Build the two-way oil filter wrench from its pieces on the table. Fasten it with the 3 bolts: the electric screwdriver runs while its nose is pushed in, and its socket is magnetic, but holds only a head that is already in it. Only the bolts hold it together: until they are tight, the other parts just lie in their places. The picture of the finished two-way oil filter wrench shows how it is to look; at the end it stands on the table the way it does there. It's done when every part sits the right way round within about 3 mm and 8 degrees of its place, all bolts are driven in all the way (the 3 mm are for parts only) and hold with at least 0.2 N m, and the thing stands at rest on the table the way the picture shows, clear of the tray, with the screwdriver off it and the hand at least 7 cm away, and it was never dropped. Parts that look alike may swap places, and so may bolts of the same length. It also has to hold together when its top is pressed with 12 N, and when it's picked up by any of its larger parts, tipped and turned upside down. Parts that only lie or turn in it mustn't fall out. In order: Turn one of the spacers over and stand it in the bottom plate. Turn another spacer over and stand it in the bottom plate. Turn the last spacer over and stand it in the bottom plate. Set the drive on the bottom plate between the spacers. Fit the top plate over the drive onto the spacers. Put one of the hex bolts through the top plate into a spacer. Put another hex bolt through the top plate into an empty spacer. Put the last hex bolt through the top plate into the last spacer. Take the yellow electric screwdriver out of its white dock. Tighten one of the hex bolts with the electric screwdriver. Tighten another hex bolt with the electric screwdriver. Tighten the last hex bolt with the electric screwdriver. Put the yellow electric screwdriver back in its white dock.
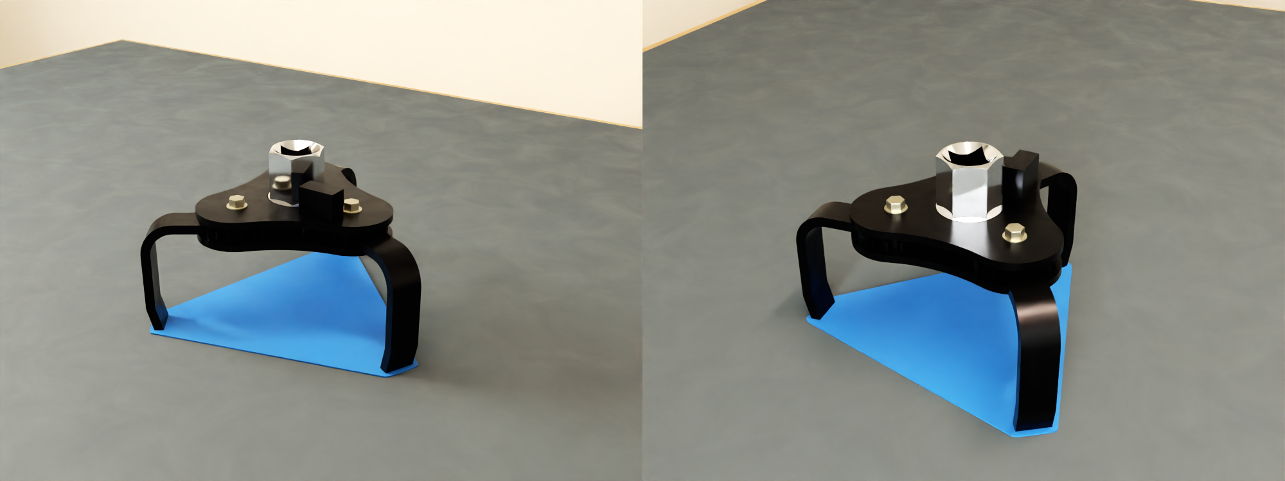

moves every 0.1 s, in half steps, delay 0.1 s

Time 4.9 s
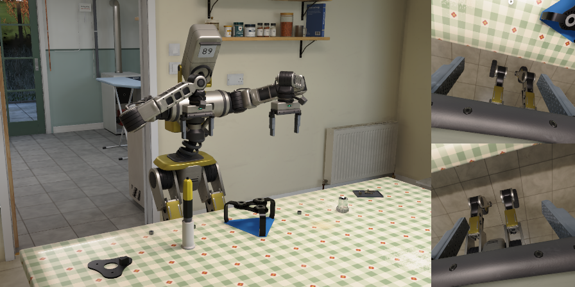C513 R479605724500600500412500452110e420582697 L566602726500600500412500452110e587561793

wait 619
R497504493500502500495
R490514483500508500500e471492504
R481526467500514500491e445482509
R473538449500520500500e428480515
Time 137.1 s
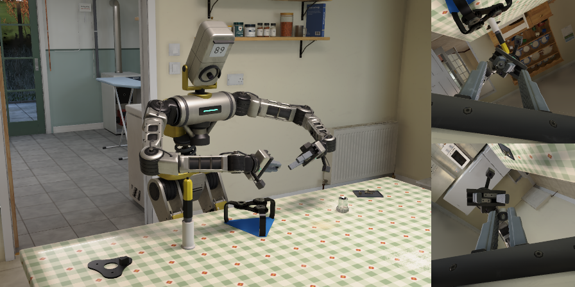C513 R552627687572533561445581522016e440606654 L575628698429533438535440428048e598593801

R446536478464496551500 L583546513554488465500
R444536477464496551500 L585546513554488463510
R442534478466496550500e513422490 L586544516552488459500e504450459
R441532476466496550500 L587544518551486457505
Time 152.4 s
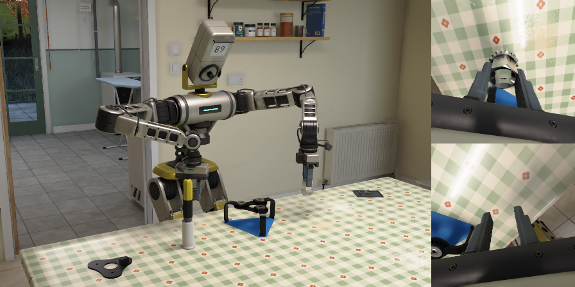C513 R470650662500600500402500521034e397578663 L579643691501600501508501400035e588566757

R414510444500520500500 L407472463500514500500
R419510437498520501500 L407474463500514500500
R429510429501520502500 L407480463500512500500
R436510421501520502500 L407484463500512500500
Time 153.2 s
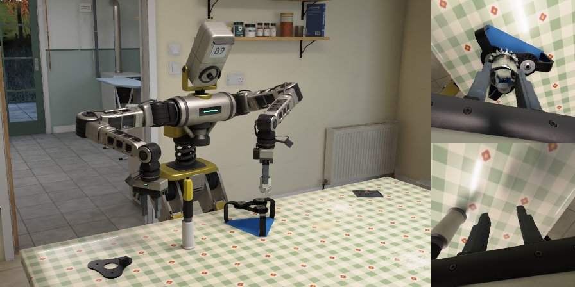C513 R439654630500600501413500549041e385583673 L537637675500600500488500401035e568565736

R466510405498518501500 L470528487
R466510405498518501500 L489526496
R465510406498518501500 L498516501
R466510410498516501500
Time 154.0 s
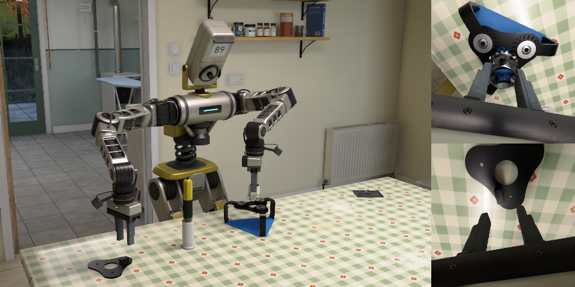C513 R426661594500600501427500569041e404583658 L531643672501600500486500401035e565567733

R501516497
hold
hold
hold
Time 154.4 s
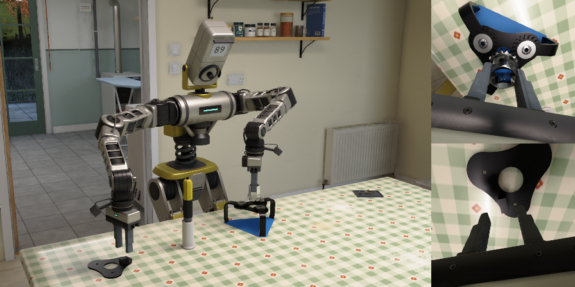C513 R426664593500600500427500568041e405584658 L531643672501600500486500401035e565567733

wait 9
L500502500501500497500
L499508498502500495500
L497514499502500490500
L497518499503500488500
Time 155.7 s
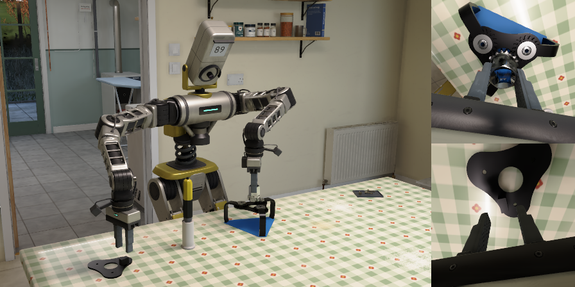C513 R426664593500600500427500568041e405584658 L531644672503600501486502401035e562568731

L497516499504500489500
L498512501
L500506500
L501502502
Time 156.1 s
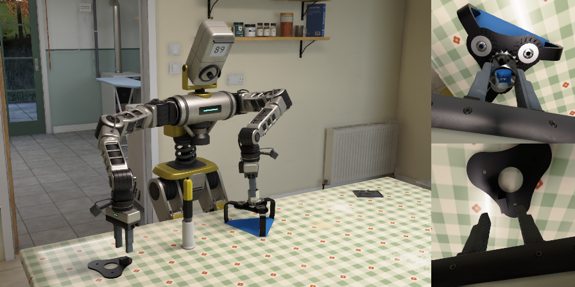C513 R426664593500600500427500568041e405584658 L531648672509600503486505401035e560569729

hold
L498498501
hold
L496500500
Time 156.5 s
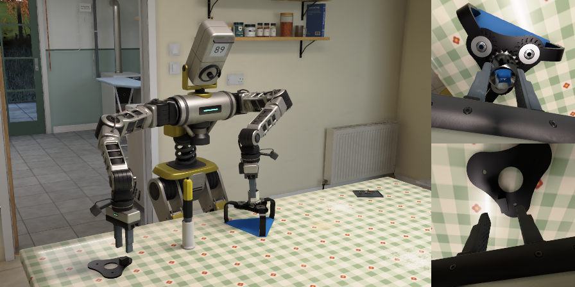C513 R426664593500600500427500568041e405584658 L531648672509600503486505401035e560569729

L497500499500498500500
L499498498
L501498497
L503498497500502500500
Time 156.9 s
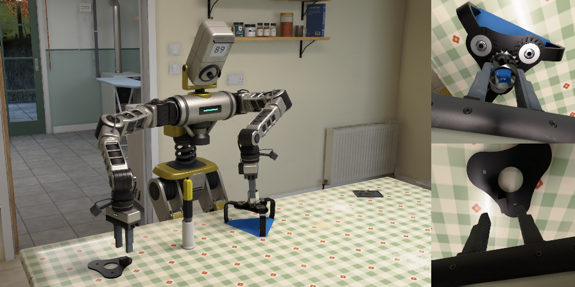C513 R426664593500600500427500568041e405584658 L531648672509600504487505401035e559570729

hold
L504498498
L504500500498498501500
L503500503
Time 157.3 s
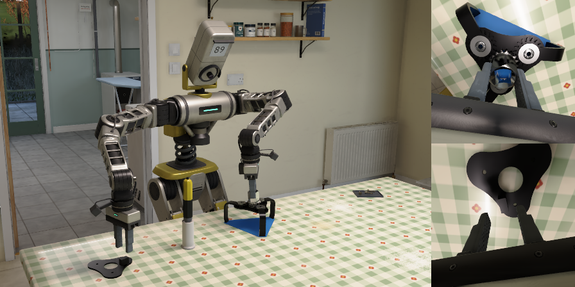C513 R426664593500600500427500568041e405584658 L531648672508600504486505401035e560570729

L502500505498500501500
L500500504
L497498503499500503500
L496500502500498504500
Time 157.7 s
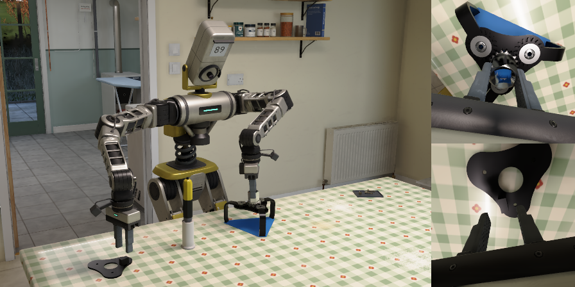C513 R426664593500600500427500568041e405584658 L531648672507600502486503401035e561570730

L497500499500498504500
L498500496500502504500
L500498496500502504500
L503498497498500505500
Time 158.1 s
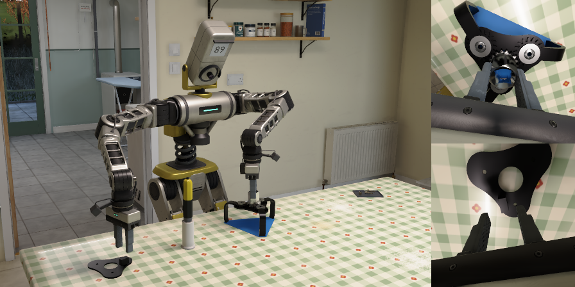C513 R426664593500600500427500568041e405584658 L531649672504600502486503401035e562571730

L505500498495498504500
L504500500495498504500
L503502501497500503500
L501506502
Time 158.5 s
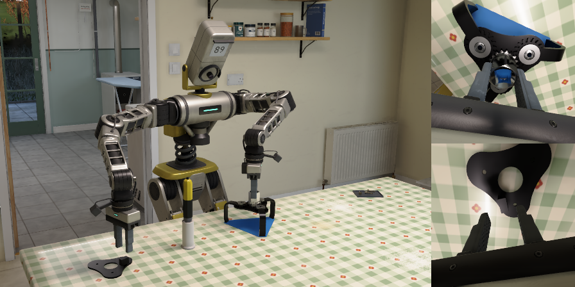C513 R426664593500600500427500568041e405584658 L531649672501600500486500401035e564571732

hold
L500502500
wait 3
L502504499500500500514
L502504499500500500513
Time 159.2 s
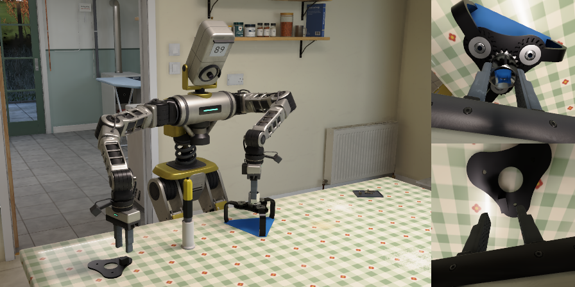C513 R426664593500600500427500568041e405584658 L531650672500600500486500401035e565572732

hold
L500500500
hold
hold
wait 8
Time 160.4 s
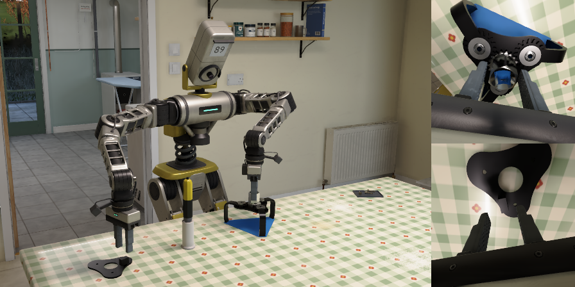C513 R426664593500600500427500568041e405584658 L532650672500600500486500401048e565572732

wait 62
R500502500500500500493
R500512500e505498498
R498522501500500500492
R498528501
R498530501
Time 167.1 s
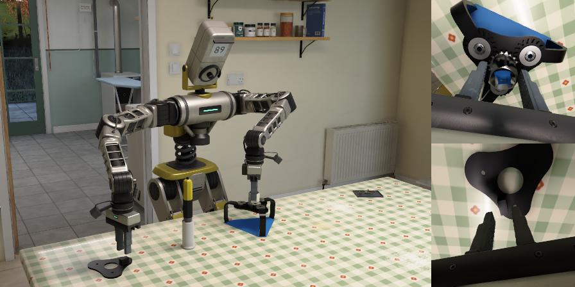C513 R426667593500600500427500568027e407585657 L532650672500600500486500401048e565572732

R500528500
R502526499
R502524499
R500520500
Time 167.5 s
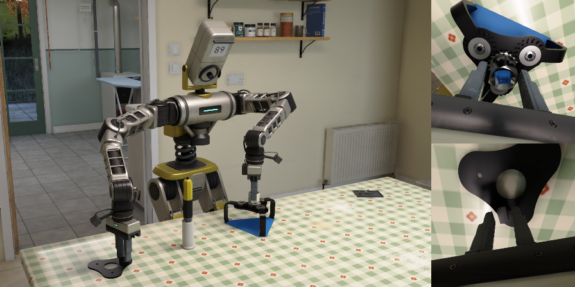C513 R426673594500600500427500568027e409588656 L532650672500600500486500401048e565572732

hold
R500502500
R500500500500500500474
hold
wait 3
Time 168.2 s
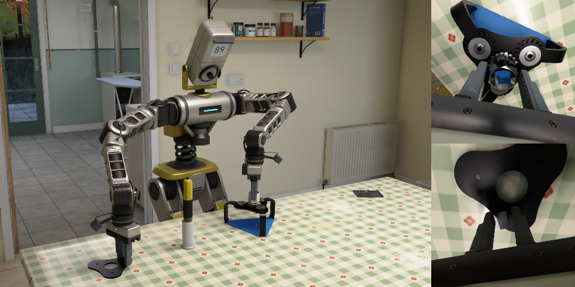C513 R425675593500600500427500569027e410588656 L532650672500600500486500401048e565572732

hold
hold
hold
hold
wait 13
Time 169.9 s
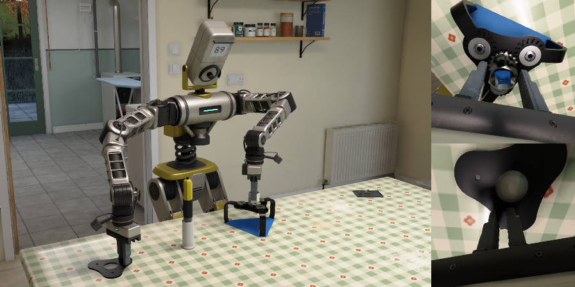C513 R426675594500600500427500568013e410588656 L532650672500600500486500401048e565572732

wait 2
L500498500
R499488498 L500488500
R500470500 L501472502500498500495
R505444506 L504454505500486500500
R507422516498498501500 L511442510500470504500
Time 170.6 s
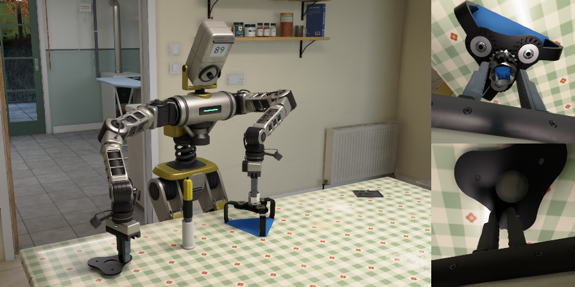C513 R426669594500600500427500569013e407585657 L532644672501600500490500400043e565568733

R518430545500496500500 L536462528499456507500
R528450577500496500500 L564492546499446507500e557478553
R535462594e435490545 L577510555499444507500
R536466596500498500500 L578512557499444507500
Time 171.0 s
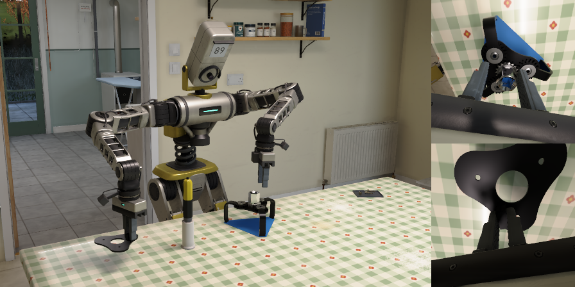C513 R431658609500600499426501567013e392581666 L544640681496600498528500404043e577563744

R538468595502496499500 L580514556497444508500
R536470596 L583518557497444508494
R536466596501496502500 L582516555496444506500
R536466596e475516527 L582514555495444504500
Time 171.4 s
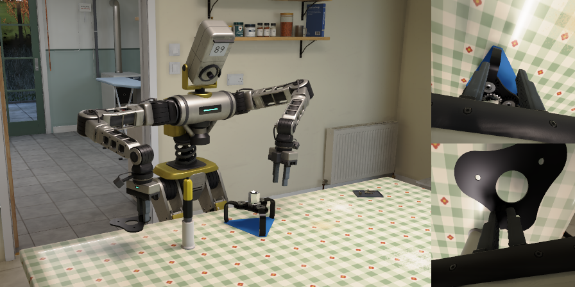C513 R439651629500600500424500565013e384582674 L562644693492599493566500425037e589562760

R536468596502498499500 L584512555495444504500e534500581
R538468595502496499500 L584512555495444504500
R546468593 L585512554493444503500
R555470589501496502500 L585516554493444503495e523526586
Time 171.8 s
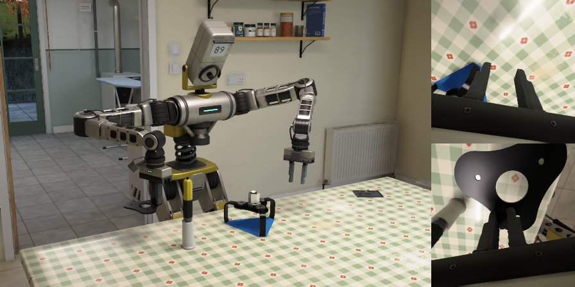C513 R448644650501600500423501563013e381583677 L580646705493599485591500460037e596563779

R565472583 L585514554495444502500e519536586
R573474575501496502500e550476449 L586514556494444501500e513536582
R581478564503496501500 L586512556493444499500
R589480557502496499500e592454431 L586516556493444499500
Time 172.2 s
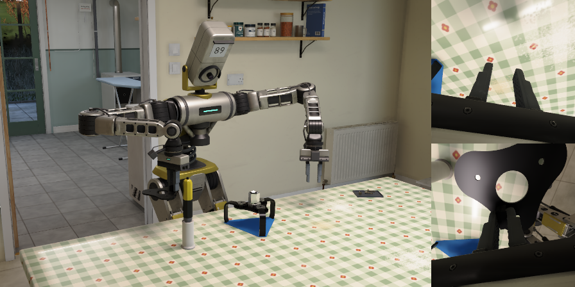C513 R463639666500600500421500561013e391578667 L599649718500598478600500502032e599570797

R597486544500496500500 L586516556493444499500e496530565
R601490536500496500500e623456441 L587514557492444497500
R605492523503496501500 L588516559494444496500e492524552
R607492514500496500500e624464469 L586510556494444496494
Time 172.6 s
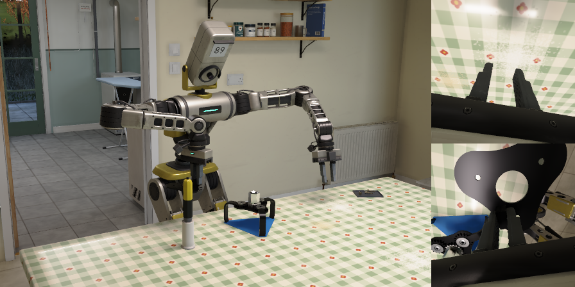C513 R485636674500600500419500559013e416570654 L618652730512596475590500544032e598575810

R605498510 L585514558496444495500
R608496506500496500500 L590510559495444494500
R607498505 L589512561495444494500
R609498504500498500500 L588512559495444494500
